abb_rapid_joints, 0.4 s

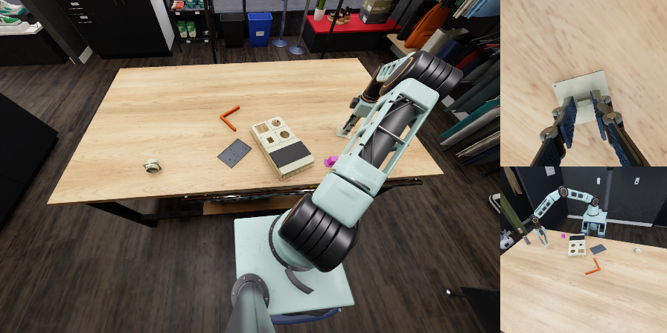R joints 46 63 13 59 -13 59 -97, 531 -416 788, 0 0 -100, -89 45 0, 25. Torso joints 309. Base. Camera -14 129 1428, 50 -5 -87, -9 -100 0
MoveAbsJ [46.0,62.8,12.8,59.1,-13.1,59.2,-96.6], vmax, fine, tool0;
g_MoveTo 24.8;
Set_torso [308.6];
Set_base [0.0,0.0,0.0];

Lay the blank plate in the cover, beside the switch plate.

MoveAbsJ [46.1,62.6,12.8,59.7,-13.1,58.8,-96.5], vmax, fine, tool0;
g_MoveTo 13.3;
Set_base [0.0,0.2,0.0];
